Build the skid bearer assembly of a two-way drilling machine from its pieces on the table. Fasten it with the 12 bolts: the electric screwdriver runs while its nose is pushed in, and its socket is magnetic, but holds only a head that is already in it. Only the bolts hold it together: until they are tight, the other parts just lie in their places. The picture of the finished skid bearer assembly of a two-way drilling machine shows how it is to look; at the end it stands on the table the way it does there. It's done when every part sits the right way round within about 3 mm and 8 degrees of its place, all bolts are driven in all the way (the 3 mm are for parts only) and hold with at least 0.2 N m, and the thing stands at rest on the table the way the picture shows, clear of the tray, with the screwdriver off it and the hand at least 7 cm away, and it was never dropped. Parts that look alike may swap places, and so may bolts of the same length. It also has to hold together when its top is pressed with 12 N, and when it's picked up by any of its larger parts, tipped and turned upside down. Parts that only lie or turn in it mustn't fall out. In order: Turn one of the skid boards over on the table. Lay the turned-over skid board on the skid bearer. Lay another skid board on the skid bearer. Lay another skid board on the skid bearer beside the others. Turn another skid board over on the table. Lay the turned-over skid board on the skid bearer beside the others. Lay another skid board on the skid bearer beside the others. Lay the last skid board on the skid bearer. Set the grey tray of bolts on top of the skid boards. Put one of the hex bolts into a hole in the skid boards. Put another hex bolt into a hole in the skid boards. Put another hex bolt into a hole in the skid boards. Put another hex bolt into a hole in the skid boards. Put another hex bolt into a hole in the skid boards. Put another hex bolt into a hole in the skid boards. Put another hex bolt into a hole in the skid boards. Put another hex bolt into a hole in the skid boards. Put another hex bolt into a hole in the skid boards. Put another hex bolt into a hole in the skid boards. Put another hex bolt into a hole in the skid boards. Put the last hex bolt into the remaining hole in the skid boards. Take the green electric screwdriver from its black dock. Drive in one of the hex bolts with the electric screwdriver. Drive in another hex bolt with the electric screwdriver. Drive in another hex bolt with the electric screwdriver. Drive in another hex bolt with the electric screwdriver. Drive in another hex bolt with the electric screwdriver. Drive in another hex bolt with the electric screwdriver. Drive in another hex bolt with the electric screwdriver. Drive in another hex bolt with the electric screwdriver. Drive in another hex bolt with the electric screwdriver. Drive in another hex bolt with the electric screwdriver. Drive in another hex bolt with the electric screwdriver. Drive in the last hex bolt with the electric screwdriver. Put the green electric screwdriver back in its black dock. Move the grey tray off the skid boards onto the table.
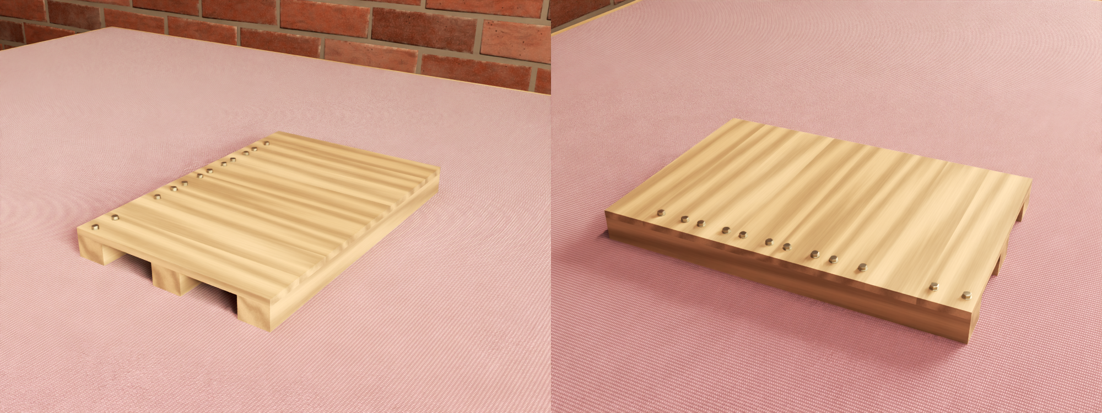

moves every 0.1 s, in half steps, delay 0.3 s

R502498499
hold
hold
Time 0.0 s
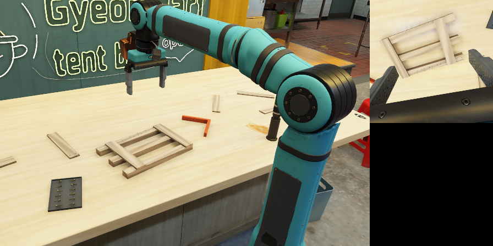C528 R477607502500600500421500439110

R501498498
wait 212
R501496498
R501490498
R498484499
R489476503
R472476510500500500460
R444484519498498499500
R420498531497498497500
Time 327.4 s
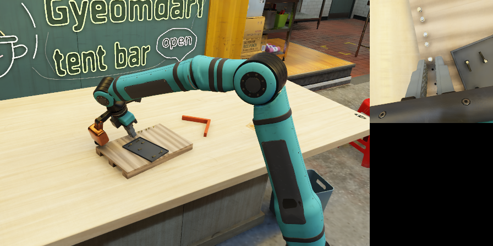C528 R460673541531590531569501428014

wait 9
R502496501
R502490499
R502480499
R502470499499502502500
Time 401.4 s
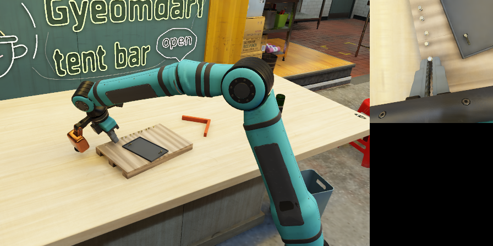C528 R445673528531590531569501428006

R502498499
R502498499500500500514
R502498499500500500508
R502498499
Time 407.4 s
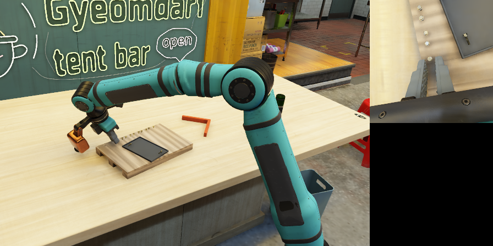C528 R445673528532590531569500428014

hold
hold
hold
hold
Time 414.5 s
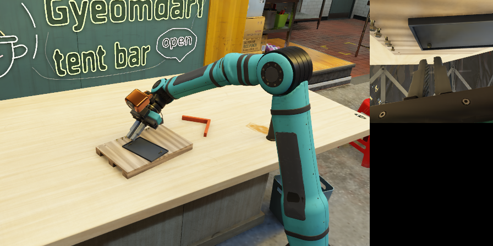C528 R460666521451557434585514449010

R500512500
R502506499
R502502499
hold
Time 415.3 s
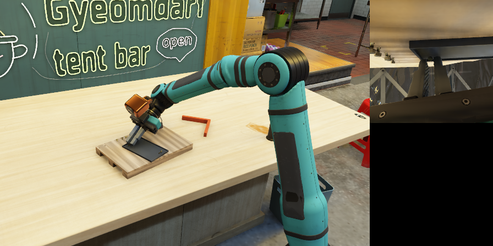C528 R460671521451557434585514449010

hold
hold
hold
R502498499501500502490
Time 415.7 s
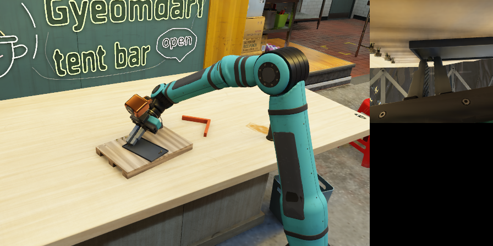C528 R460671521451557434585514449010

hold
hold
R501498498500500500500
hold
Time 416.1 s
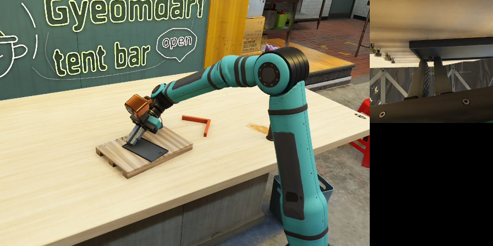C528 R460671521451557434585515450006

hold
hold
R502498501
hold
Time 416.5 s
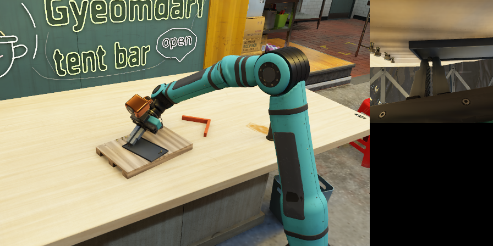C528 R460671521451557434585515450006

hold
hold
hold
hold
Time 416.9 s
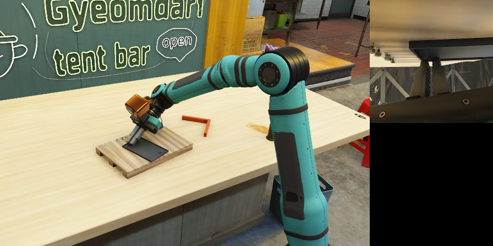C528 R460671521451557434585515450006

hold
hold
hold
R501496498
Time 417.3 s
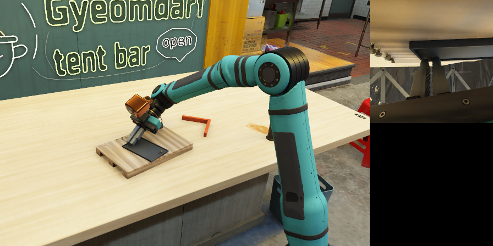C528 R460671521451557434585515450006

R501490498501500498500
R497482497500502492500
R492472498503504482500
R485468495511508470500
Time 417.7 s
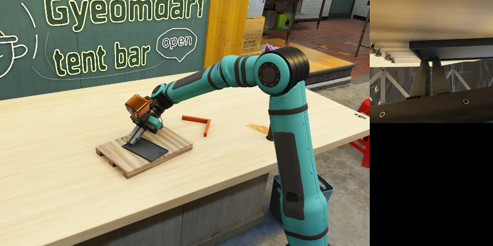C528 R460671521451557434585515450006

R477466493522510461500
R467470490538514455500
R459476490552516451500
R453484490562516452500
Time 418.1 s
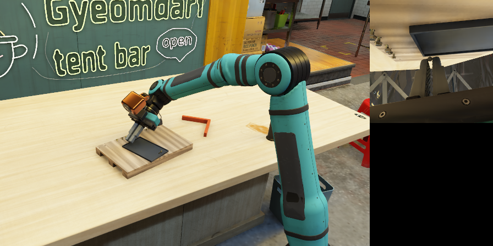C528 R457666521457566438585505447006

R449488489567516451500
R448492491567516451500
R450494494567516449500
R449498495566516446500
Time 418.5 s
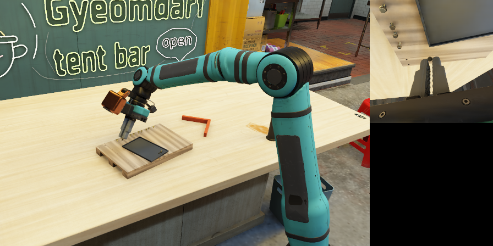C528 R451664519473588462581499441006

R449502495564514446500
R452508494560514447500
R456514493554512451500
R466518494543510461500
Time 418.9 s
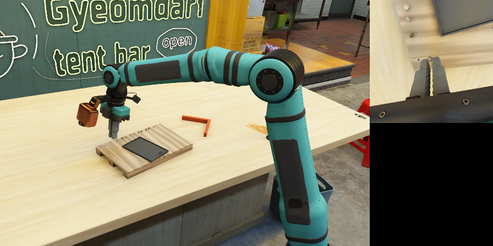C528 R443664518499600499575500434006

R478522496529508471500
R490520497517506484500
R498516499
R502510499503500497500
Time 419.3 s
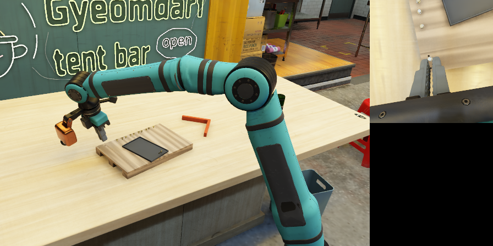C528 R435666517526593526570501429006

hold
hold
hold
hold
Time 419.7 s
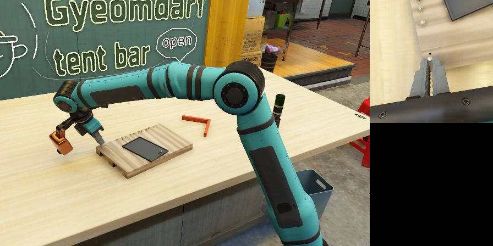C528 R434669517531590531569501428006

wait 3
R502496501
hold
hold
R504498501
R505498504
R508500507
R512502510
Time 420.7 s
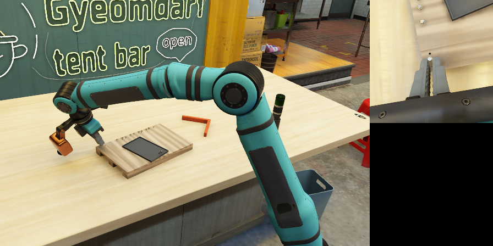C528 R434669517531590531569501428006

R512504510
R508504507
R505504504
R502504501
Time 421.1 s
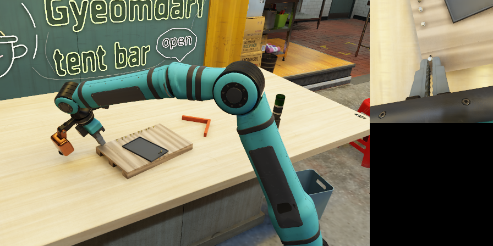C528 R436670518531590531569501428006

hold
R500502500
hold
R502500501
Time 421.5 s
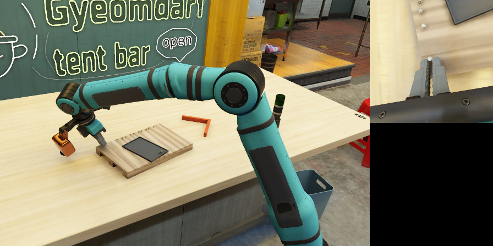C528 R436671519531590531569501428006

R502500499
hold
R502500499
R502500501
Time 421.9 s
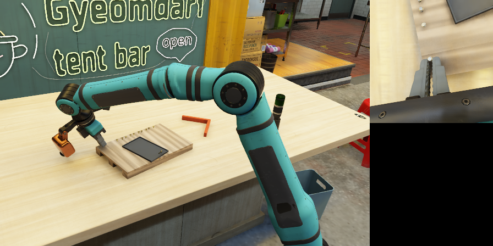C528 R436672519531590531569501428006

R502502501
hold
hold
hold
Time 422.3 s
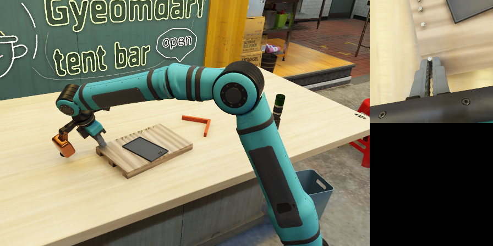C528 R436673519531590531569501428006

hold
hold
hold
hold
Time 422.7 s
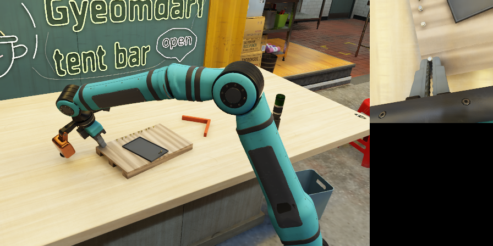C528 R436673519531590531569501428006

R502496499500500500515
R502496499500500500508
R504496501
hold
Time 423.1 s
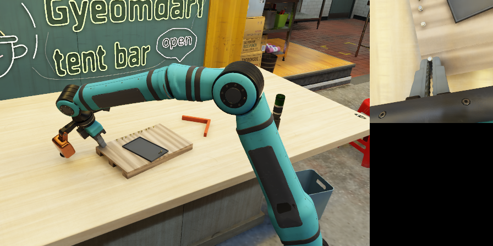C528 R436673519531590531569501428016

hold
hold
hold
hold
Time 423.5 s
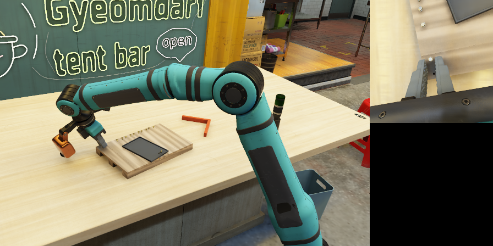C528 R436673519532590531569500428014

hold
hold
hold
hold
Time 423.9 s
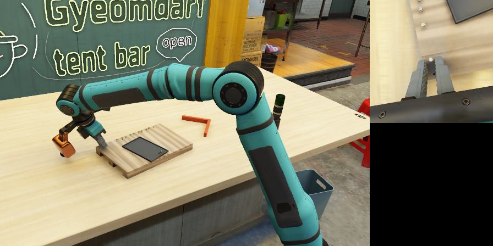C528 R436673519532590531569500428014

hold
hold
hold
hold
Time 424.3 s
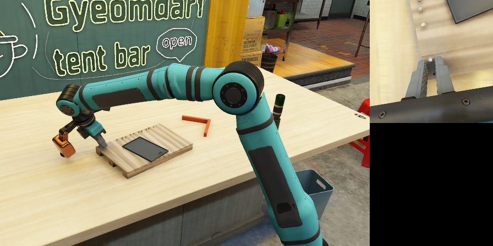C528 R436673519532590531569500428014

hold
hold
hold
hold
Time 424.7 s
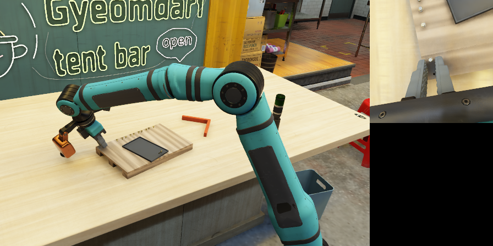C528 R436673519532590531569500428014

hold
hold
hold
hold
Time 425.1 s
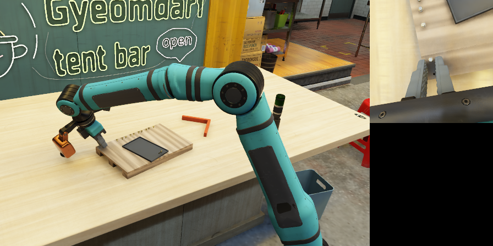C528 R436673519532590531569500428014

hold
hold
hold
hold
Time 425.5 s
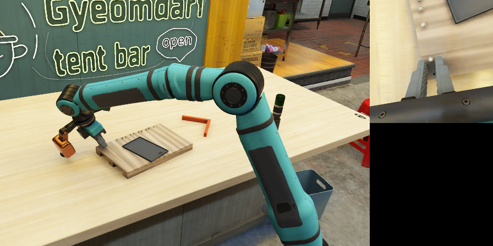C528 R436673519532590531569500428014

hold
hold
hold
hold
